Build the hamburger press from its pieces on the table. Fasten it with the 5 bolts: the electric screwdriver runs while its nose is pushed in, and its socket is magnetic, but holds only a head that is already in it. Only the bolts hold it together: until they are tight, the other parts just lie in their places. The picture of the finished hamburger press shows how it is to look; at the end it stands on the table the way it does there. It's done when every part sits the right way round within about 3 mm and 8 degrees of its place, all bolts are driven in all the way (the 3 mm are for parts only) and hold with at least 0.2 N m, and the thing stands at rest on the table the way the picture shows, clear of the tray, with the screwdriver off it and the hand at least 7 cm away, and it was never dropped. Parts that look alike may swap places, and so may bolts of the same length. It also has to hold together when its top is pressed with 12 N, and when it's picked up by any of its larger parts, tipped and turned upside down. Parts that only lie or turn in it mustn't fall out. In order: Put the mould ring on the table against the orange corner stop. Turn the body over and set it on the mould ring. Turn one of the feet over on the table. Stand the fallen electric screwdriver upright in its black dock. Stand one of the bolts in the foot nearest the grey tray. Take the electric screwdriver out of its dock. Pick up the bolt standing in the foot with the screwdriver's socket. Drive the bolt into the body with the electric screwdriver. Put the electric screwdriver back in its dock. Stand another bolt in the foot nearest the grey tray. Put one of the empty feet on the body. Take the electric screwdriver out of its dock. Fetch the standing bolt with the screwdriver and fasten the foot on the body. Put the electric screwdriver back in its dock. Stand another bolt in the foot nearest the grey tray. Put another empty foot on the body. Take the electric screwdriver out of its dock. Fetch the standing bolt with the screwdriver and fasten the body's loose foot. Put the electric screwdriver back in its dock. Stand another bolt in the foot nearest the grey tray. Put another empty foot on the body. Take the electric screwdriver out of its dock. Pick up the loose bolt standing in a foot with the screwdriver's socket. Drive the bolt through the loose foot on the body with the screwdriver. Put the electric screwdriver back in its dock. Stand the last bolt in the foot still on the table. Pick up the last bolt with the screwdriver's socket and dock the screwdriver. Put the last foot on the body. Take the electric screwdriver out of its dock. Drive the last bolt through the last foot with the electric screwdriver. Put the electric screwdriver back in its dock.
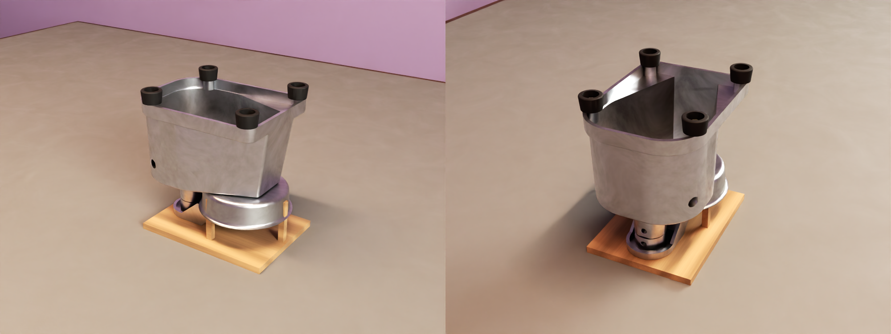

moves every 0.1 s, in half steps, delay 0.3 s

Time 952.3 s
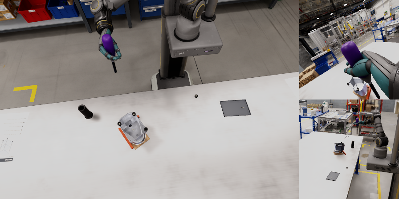C562 R471615359576532443440500420001t513540603i518562604m503545604e520577423

B481554500
B484547500
B487539500
B490529500
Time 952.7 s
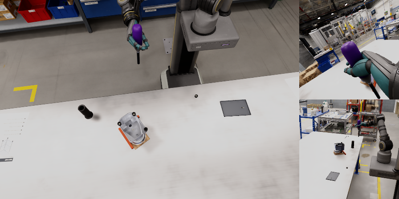C562 R496615369576532443440500420001t513540603i518562604m503545604e545577434

B493519500
B497509500
hold
hold
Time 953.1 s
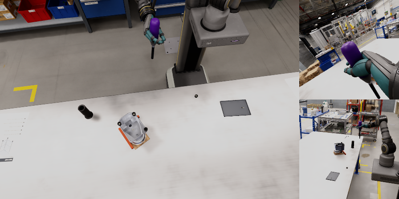C562 R510615376576532443440500420001t513540603i518562604m503545604e561577441

hold
hold
hold
hold
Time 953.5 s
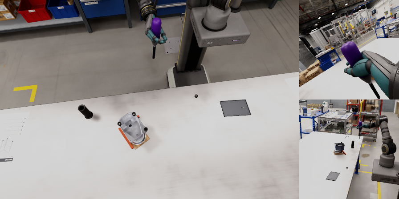C562 R510615376576532443440500420001t513540603i518562604m503545604e563577442

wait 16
R505496497501498502500
R515488490500494500500
R533488482500488500500
R552498474500478500500
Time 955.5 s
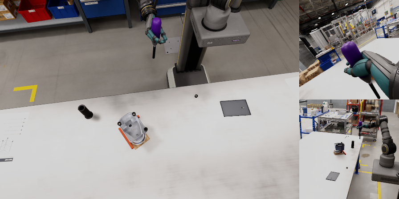C562 R510615376576532443440500420001t513540603i518562604m503545604e563577442

R569514472500470500500
R576528472500466500500
R578538476500464500500
R578542480500464500500
